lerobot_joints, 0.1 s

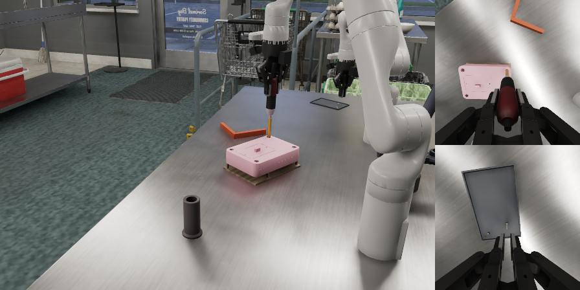R joints -61 34 11 111 -10 35 44, 209 -722 67, -1 -1 -100, -56 -83 1, 10. L joints 53 32 5 76 -3 70 -18, 401 -79 234, 2 -2 -100, -50 -86 1, 29. Camera 152 1186 579, 29 -87 -39, -95 -32 0
{"right_j1.pos": -61.0, "right_j2.pos": 34.4, "right_j3.pos": 11.2, "right_j4.pos": 111.2, "right_j5.pos": -10.0, "right_j6.pos": 35.5, "right_j7.pos": 44.3, "right_grip.pos": 12, "left_j1.pos": 53.0, "left_j2.pos": 32.3, "left_j3.pos": 5.2, "left_j4.pos": 76.0, "left_j5.pos": -2.9, "left_j6.pos": 70.2, "left_j7.pos": -17.6, "left_grip.pos": 34}

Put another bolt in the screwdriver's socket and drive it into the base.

{"right_j1.pos": -61.1, "right_j2.pos": 35.9, "right_j3.pos": 11.1, "right_j4.pos": 112.0, "right_j5.pos": -11.0, "right_j6.pos": 33.1, "right_j7.pos": 43.7, "right_grip.pos": 12, "left_j1.pos": 53.1, "left_j2.pos": 32.2, "left_j3.pos": 5.1, "left_j4.pos": 76.4, "left_j5.pos": -2.9, "left_j6.pos": 69.9, "left_j7.pos": -17.6, "left_grip.pos": 0}
